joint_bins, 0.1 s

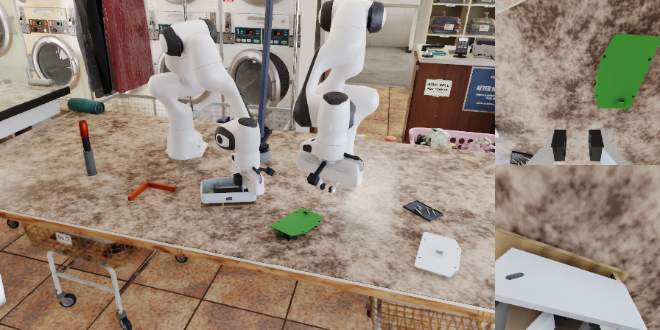R joints 36 30 15 130 -19 23 -66, 375 63 36, 0 0 -100, 72 69 0, 19. L joints 1 1 -2 138 1 40 -21, 550 371 201, 0 0 -100, -34 -94 0, 20. Camera 1658 477 808, -85 -28 -44, -31 95 0

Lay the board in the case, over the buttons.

127 126 129 129 129 129 127 60 128 128 128 128 128 128 128 63
